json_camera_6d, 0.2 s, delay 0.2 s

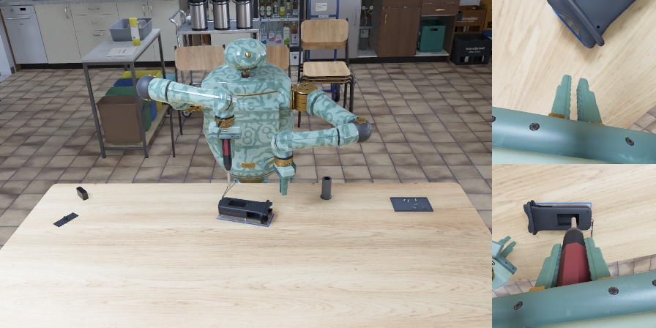R -68 -36 1699, 4 87 49, -100 0 9, 30. L 144 103 1798, 3 88 48, -27 -45 85, 10. Base. Camera 1078, -4 -87 -48
{"right": {"position": [-0.068, -0.036, 1.699], "rotation": [-0.076, 0.496, -0.865, -0.996, -0.003, 0.086], "gripper": 0.030}, "left": {"position": [0.144, 0.103, 1.798], "rotation": [-0.962, 0.155, -0.223, -0.270, -0.455, 0.849], "gripper": 0.010}, "base": [0.000, 0.000, 0.000]}

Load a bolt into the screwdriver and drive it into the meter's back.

{"right": {"position": [0.021, -0.055, 1.699], "rotation": [-0.076, 0.508, -0.858, -0.996, 0.001, 0.089], "gripper": 0.000}, "left": {"position": [0.243, 0.102, 1.800], "rotation": [-0.777, 0.329, -0.538, -0.629, -0.356, 0.691], "gripper": 0.010}, "base": [0.000, 0.000, 0.000]}
